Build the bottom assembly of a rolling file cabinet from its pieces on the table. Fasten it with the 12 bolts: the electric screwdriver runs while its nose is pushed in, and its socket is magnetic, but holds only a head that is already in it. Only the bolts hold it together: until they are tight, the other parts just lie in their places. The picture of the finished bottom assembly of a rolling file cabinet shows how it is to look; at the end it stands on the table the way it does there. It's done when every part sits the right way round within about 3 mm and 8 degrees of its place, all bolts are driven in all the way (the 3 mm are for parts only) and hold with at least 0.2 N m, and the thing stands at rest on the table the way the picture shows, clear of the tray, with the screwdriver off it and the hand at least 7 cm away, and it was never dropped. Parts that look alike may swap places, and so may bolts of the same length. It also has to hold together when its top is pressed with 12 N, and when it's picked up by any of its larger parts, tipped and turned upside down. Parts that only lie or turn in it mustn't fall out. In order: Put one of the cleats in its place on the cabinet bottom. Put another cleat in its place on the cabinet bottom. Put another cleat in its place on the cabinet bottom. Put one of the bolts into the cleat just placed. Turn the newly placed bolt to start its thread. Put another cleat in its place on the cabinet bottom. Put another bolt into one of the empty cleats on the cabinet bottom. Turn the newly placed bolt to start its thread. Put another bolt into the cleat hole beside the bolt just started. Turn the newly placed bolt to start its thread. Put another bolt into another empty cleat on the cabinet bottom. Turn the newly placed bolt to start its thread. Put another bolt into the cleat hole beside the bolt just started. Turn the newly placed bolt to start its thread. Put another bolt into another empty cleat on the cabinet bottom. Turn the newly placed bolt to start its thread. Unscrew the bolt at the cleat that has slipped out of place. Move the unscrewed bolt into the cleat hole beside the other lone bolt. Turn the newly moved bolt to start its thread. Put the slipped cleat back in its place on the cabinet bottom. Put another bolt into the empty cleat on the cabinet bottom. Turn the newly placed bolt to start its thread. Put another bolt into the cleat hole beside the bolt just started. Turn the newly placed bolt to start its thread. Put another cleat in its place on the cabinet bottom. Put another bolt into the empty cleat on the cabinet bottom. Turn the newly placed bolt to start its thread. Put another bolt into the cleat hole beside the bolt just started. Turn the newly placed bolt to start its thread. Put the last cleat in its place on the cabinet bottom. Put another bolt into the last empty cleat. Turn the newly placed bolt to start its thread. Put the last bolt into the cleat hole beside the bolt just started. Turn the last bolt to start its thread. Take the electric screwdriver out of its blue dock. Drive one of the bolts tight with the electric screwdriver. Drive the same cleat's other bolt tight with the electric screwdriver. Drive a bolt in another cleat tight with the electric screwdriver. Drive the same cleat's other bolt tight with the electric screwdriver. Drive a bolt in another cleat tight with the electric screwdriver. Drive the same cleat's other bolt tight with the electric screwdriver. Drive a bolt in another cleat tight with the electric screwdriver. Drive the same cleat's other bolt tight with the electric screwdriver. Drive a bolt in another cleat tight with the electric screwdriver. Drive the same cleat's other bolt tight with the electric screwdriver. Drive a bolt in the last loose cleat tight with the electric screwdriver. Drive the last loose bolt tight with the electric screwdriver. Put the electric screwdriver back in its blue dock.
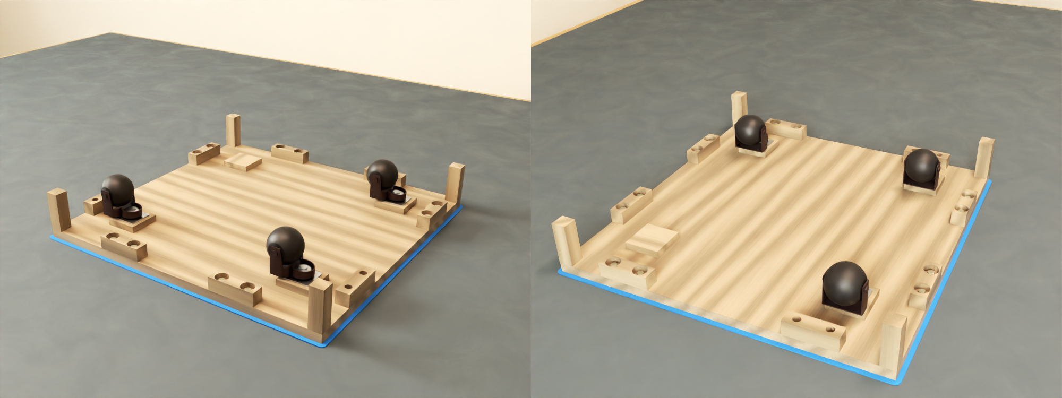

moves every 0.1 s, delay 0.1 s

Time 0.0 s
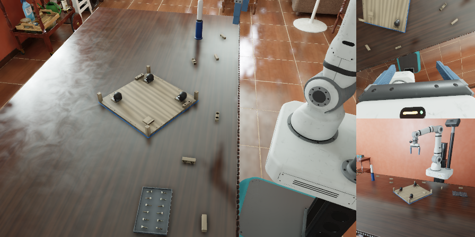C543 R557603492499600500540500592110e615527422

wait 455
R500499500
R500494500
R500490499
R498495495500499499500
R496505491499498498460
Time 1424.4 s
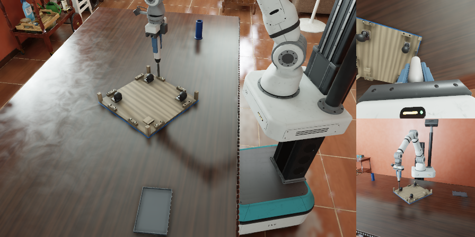C543 R479654524500600500536500593030e551543497

R500495501
R501491499
R504488496
R508489492
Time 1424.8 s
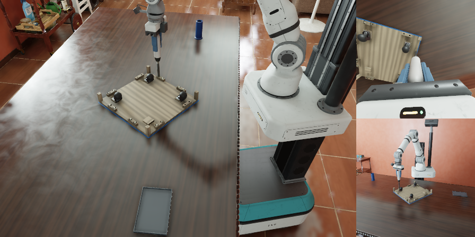C543 R480651524500600500536500593030e553542496

R512496490
R511500491
R507500493
R504500497
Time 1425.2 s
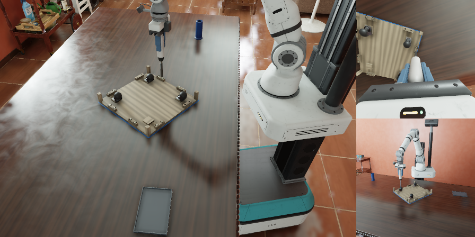C543 R484650520500600500536500593030e556539494

R501500499
hold
hold
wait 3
R500501500
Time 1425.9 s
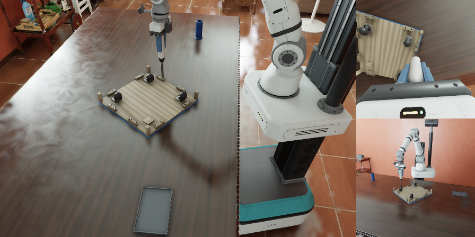C543 R484650520500600500536500593030e556539494

R500503500
R501504500
R501504500
R500503500
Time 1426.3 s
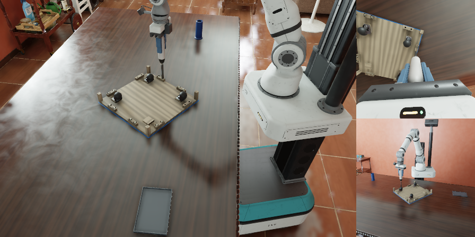C543 R484652520500600500536500593030e556539494

hold
R500504500
hold
R500504500
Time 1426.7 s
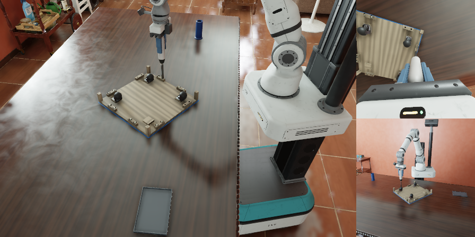C543 R484652520500600500536500593030e556540494

R500504500
R500504500
R500504500
R500505500
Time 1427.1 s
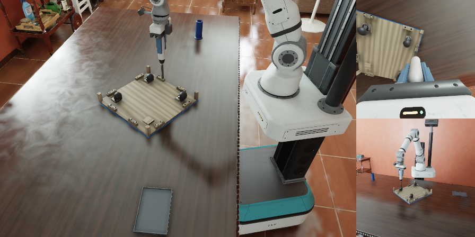C543 R484652520500600500536500593030e556540494

hold
hold
hold
R500504500
